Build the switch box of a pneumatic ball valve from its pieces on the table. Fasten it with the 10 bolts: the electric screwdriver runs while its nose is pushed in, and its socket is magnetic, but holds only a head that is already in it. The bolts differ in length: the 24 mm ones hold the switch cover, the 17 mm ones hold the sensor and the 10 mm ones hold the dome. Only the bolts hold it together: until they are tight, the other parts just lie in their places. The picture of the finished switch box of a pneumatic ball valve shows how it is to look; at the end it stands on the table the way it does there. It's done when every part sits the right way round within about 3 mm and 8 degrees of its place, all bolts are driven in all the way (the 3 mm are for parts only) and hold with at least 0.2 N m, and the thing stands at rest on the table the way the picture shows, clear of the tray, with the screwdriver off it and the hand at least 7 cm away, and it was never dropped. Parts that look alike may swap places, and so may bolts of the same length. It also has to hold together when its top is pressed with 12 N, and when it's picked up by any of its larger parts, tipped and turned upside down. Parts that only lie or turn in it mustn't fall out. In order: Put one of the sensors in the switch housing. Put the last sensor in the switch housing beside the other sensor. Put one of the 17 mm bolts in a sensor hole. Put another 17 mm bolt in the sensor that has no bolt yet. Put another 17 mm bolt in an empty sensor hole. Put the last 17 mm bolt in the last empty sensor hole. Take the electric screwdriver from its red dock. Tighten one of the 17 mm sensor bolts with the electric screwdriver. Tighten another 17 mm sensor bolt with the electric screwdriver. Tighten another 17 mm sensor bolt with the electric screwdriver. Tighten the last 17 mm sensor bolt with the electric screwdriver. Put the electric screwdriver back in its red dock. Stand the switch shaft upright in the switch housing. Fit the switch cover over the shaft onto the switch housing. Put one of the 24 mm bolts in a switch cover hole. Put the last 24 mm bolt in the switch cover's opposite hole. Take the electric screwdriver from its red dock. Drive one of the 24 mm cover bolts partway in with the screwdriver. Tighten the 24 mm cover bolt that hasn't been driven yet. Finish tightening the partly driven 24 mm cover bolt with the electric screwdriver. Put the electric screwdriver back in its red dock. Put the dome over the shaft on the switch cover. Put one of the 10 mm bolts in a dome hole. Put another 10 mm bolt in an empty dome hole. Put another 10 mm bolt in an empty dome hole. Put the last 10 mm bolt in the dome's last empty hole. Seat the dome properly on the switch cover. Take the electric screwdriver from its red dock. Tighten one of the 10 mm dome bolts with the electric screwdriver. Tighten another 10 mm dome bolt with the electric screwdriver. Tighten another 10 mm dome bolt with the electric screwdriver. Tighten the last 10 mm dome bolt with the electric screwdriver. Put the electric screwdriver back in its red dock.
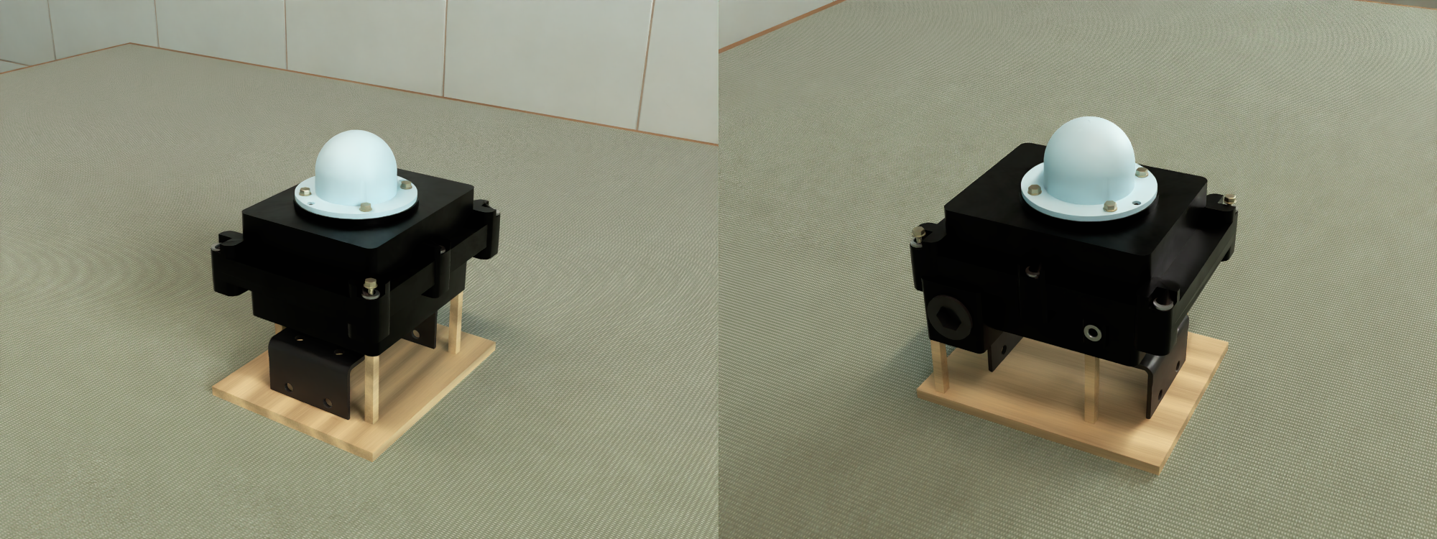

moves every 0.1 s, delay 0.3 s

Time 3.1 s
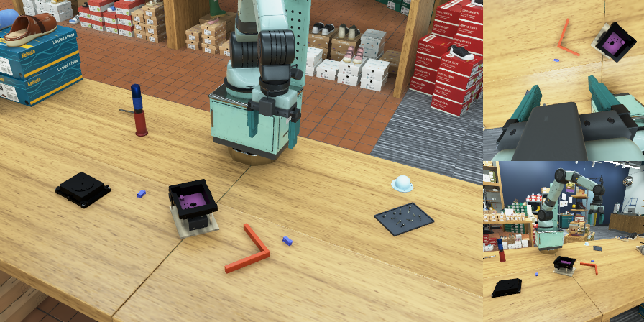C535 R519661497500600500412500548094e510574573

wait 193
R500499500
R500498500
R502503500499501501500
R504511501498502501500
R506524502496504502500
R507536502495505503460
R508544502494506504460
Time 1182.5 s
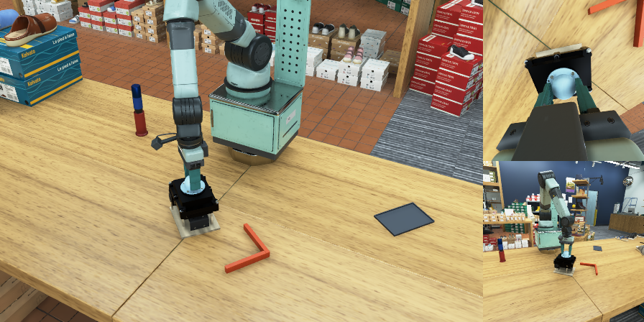C535 R465714523500600500535500406045e464588570

R500501500
R500501500
R500501500
R500501500
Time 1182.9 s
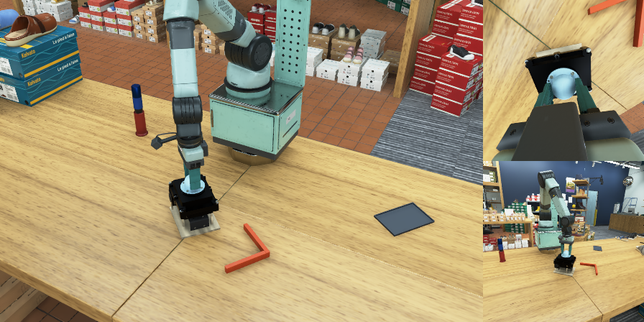C535 R465713523500600500535500406045e464588570

R500502500
R500502500
R500502500
R500502500
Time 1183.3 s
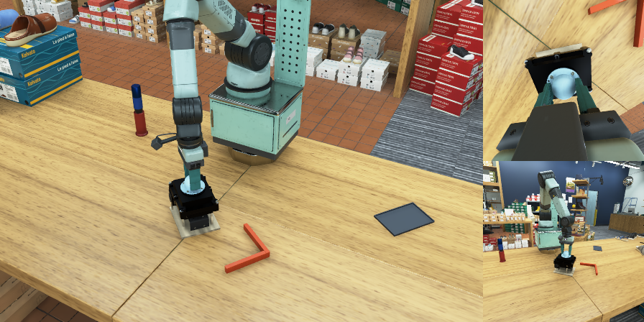C535 R465714523500600500535500406045e464588570

R501502500
hold
R500502500
hold
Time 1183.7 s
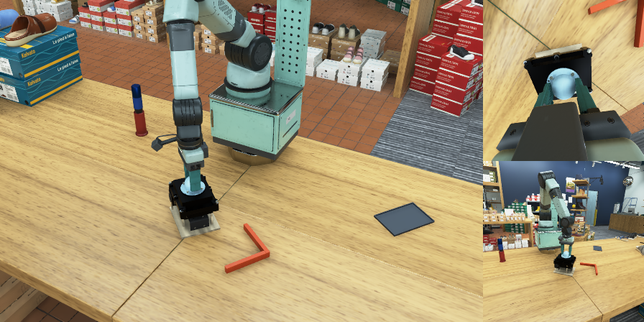C535 R465715523500600500535500406045e464589569

hold
R500502501500500500515
R500502501500500500511
hold
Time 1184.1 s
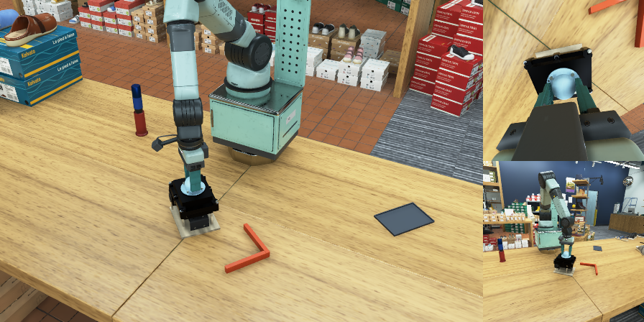C535 R465715523500600500535500406045e464589569

hold
hold
hold
R500498499
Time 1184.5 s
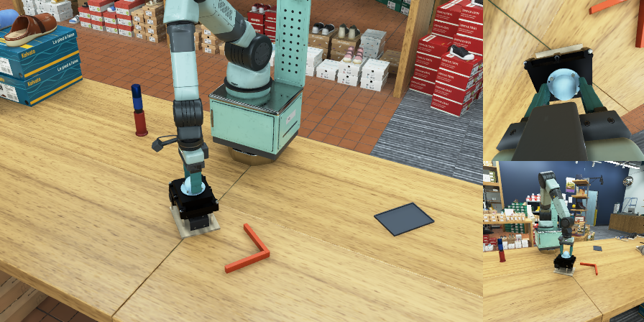C535 R465715523500600500535500406056e464589569

R499496499
R501492500
R505488502
R510485504
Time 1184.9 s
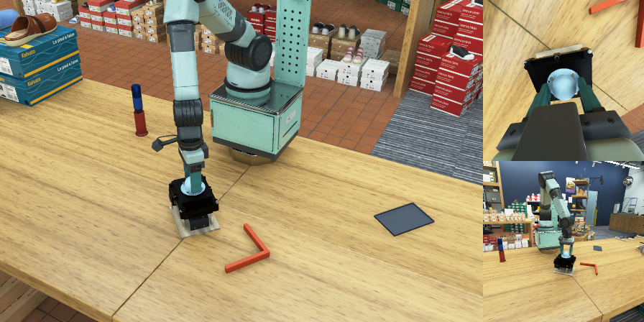C535 R465714523500600500535500406056e464588569

R514483505
R515485506
R512489504
R507494503
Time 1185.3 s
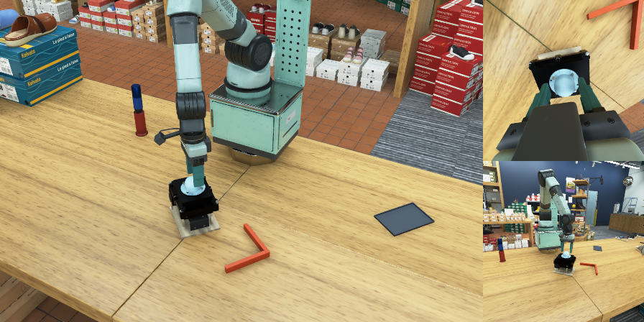C535 R469708525500600500535500406056e467584573

R503497501
hold
hold
hold
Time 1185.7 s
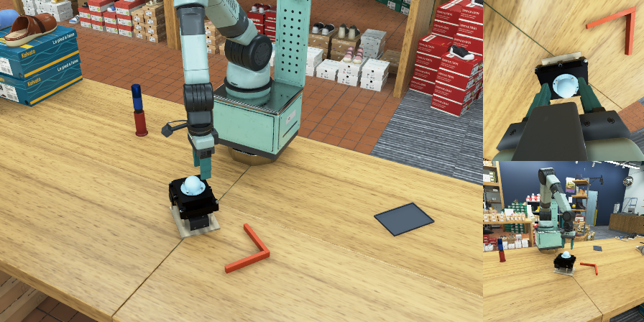C535 R472705526500600500535500406056e469581575

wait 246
R499500500
R494500502500502500500
R487499505500504500500
R477497509500507500500
R467497514500510500496
